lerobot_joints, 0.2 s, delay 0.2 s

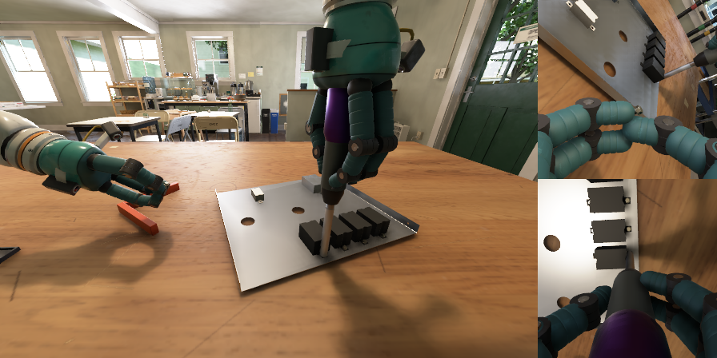R joints 99 52 -66 118 -90 94 67, 409 -79 146, 2 -1 -100, -94 -35 -1, 19, tips 0 -18 145, 12 18 146, -12 19 146. L joints 49 76 -46 103 -37 45 -125, 458 160 86, 8 -90 -43, -59 -39 71, 0, tips 0 5 129, 12 -4 130, -12 -3 130. Torso joints 421. Base. Head 0 24. Camera 193 0 228, 91 0 -41, 0 -100 0
{"right_j1.pos": 99.5, "right_j2.pos": 51.8, "right_j3.pos": -66.1, "right_j4.pos": 118.3, "right_j5.pos": -90.4, "right_j6.pos": 94.2, "right_j7.pos": 67.3, "right_grip.pos": 15, "right_thumb_x.pos": 0.0, "right_thumb_y.pos": -18.3, "right_thumb_z.pos": 144.7, "right_index_x.pos": 11.5, "right_index_y.pos": 17.8, "right_index_z.pos": 145.6, "right_middle_x.pos": -11.5, "right_middle_y.pos": 18.7, "right_middle_z.pos": 146.5, "left_j1.pos": 49.4, "left_j2.pos": 75.8, "left_j3.pos": -46.1, "left_j4.pos": 103.2, "left_j5.pos": -37.4, "left_j6.pos": 44.6, "left_j7.pos": -125.2, "left_grip.pos": 0, "left_thumb_x.pos": 0.0, "left_thumb_y.pos": 5.4, "left_thumb_z.pos": 128.8, "left_index_x.pos": 11.5, "left_index_y.pos": -3.7, "left_index_z.pos": 130.1, "left_middle_x.pos": -11.5, "left_middle_y.pos": -3.5, "left_middle_z.pos": 130.1, "t1.pos": 421.3, "forward.pos": 0.0, "left.pos": 0.0, "turn_left.pos": 0.0, "pan.pos": 0.0, "tilt.pos": 24.1}

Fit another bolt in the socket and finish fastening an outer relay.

{"right_j1.pos": 98.1, "right_j2.pos": 51.5, "right_j3.pos": -67.1, "right_j4.pos": 118.0, "right_j5.pos": -91.6, "right_j6.pos": 93.3, "right_j7.pos": 67.1, "right_grip.pos": 4, "right_thumb_x.pos": 0.0, "right_thumb_y.pos": 12.0, "right_thumb_z.pos": 128.4, "right_index_x.pos": 11.5, "right_index_y.pos": -5.5, "right_index_z.pos": 135.7, "right_middle_x.pos": -11.5, "right_middle_y.pos": -9.1, "right_middle_z.pos": 134.0, "left_j1.pos": 48.8, "left_j2.pos": 70.5, "left_j3.pos": -45.7, "left_j4.pos": 100.4, "left_j5.pos": -35.1, "left_j6.pos": 43.9, "left_j7.pos": -128.4, "left_grip.pos": 0, "left_thumb_x.pos": 0.0, "left_thumb_y.pos": 3.8, "left_thumb_z.pos": 128.0, "left_index_x.pos": 11.5, "left_index_y.pos": -1.3, "left_index_z.pos": 128.3, "left_middle_x.pos": -11.5, "left_middle_y.pos": -1.4, "left_middle_z.pos": 128.8, "t1.pos": 424.0, "forward.pos": 0.0, "left.pos": 0.0, "turn_left.pos": 0.0, "pan.pos": 0.0, "tilt.pos": 24.2}
